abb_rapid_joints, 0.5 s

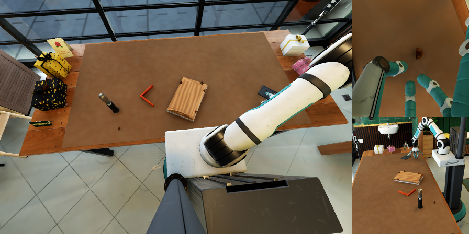R joints 61 45 100 0 35 -153, 319 -474 46, 0 0 -100, -2 100 0, 26, tips 0 -21 146, 113 -36 129, 12 17 146, -12 17 146, -113 -37 129. Torso joints 675. Base. Camera -2 178 836, 38 -4 -92, -10 -100 0
MoveAbsJ [61.4,44.5,100.3,-0.2,35.1,-152.5], vmax, fine, tool0;
g_MoveTo 26.0;
Set_thumb [0.0,-21.3,146.3];
Set_index [112.8,-36.5,129.2];
Set_middle [12.0,17.0,146.4];
Set_ring [-12.3,16.8,146.5];
Set_little [-112.8,-36.5,129.2];
Set_torso [675.0];
Set_base [0.0,0.0,0.0];

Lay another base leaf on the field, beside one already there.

MoveAbsJ [61.5,44.3,100.8,-0.3,34.9,-157.5], vmax, fine, tool0;
g_MoveTo 26.1;
Set_thumb [0.0,-21.4,146.3];
Set_index [113.0,-36.4,129.5];
Set_middle [12.0,17.2,146.4];
Set_ring [-11.9,17.2,146.5];
Set_little [-112.5,-36.4,129.5];
Set_base [0.1,0.0,0.0];
